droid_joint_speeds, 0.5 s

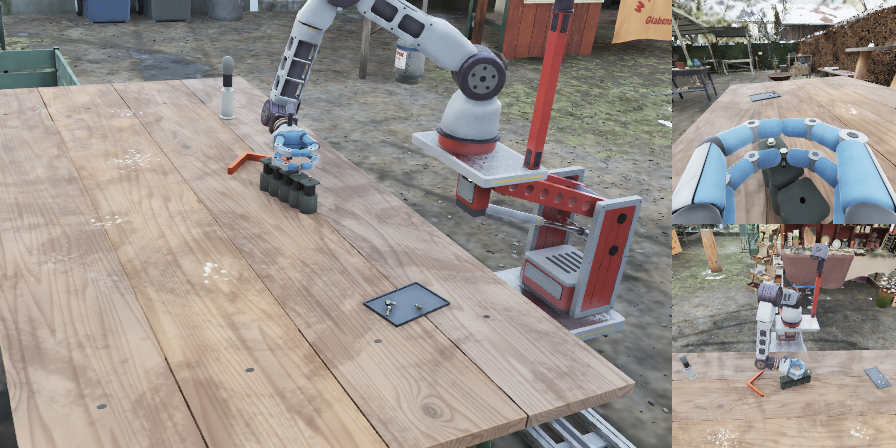R joints 23 56 108 75 86 -73, 810 38 877, 17 97 -14, 98 -18 -2, 0, tips 18 -7 130, 18 5 129, -18 10 131, -18 -12 131. Torso joints 380. Base. Camera 1531 1578 1544, -43 -79 -44, -89 44 7

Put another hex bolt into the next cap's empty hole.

[0.00, 0.02, -0.01, 0.00, 0.01, 0.03, 1.00, 0.000, 0.000, 0.000, 0.000, 0.000, 0.000, 0.000, 0.000, 0.000, 0.000, 0.000, 0.000, 0.000, 0.000, 0.000, 0.000]
